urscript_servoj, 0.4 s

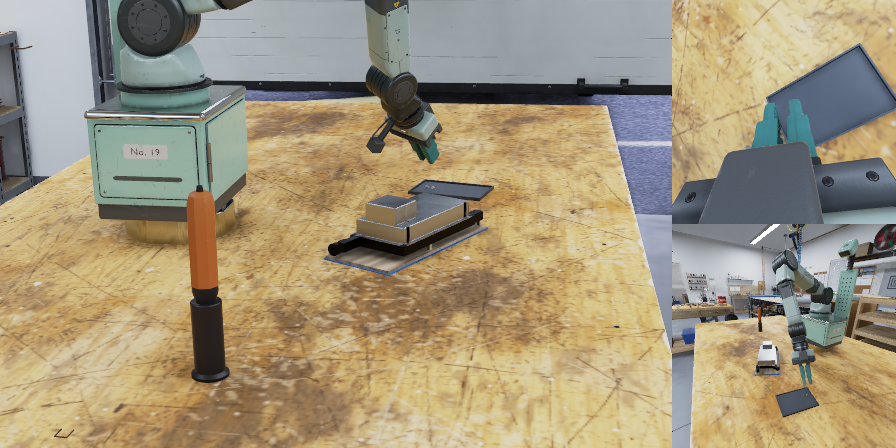R joints -3 61 30 115 -26 -20 -16, 416 301 76, 23 63 -74, 84 -51 -17, 12. Camera 637 -1728 570, -19 94 -30, 98 19 -2
servoj([-0.0500, 1.0716, 0.5202, 2.0112, -0.4495, -0.3477, -0.2819])
rq_move(222)

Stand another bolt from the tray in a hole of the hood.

servoj([-0.1425, 1.0281, 0.4732, 1.9512, -0.2273, -0.1776, -0.1276])
